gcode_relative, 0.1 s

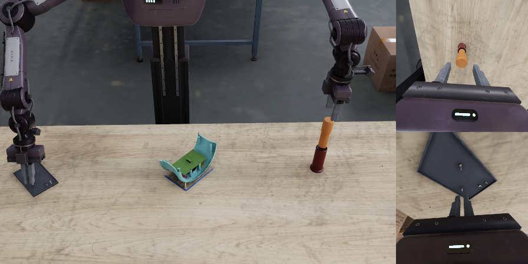R 512 -462 41, 37 -2 -93, 4 100 -1, 8. L 436 544 266, -1 0 -100, 100 1 -1, 54. Base. Camera 1564 95 1176, -75 1 -66, 2 100 0

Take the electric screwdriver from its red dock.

T1 G91 G1 X-0.2 Y0.1 Z0.4 A0.0 B0.0 C0.0 S8.9
